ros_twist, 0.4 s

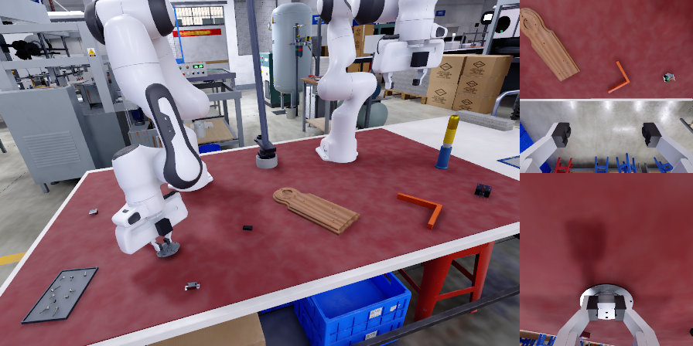R 451 -454 22, 13 11 -99, -64 77 0, 17. L 450 290 396, 0 0 -100, 0 100 0, 80. Camera 1099 -320 519, -87 22 -44, 28 96 -6

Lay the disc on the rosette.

right_twist: {linear: {x: -0.001, y: 0.015, z: 0.067}, angular: {x: -0.01, y: 0.00, z: 0.08}}
right_gripper: {position: 0.000}
left_twist: {linear: {x: 0.000, y: 0.000, z: 0.000}, angular: {x: 0.00, y: 0.00, z: 0.00}}
left_gripper: {position: 0.080}
